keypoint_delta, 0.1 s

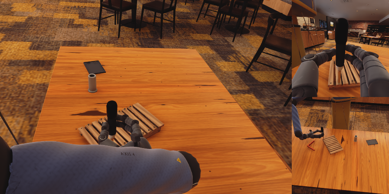R -56 532 567, -55 -1 84, 84 -1 55, 23, tips 0 -23 176, 15 22 178, -15 23 178. Base. Camera 708, 6 58 81, 100 -10 0

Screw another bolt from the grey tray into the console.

R499502500513500508488500491t500522491i500483494m500483493 B500500500
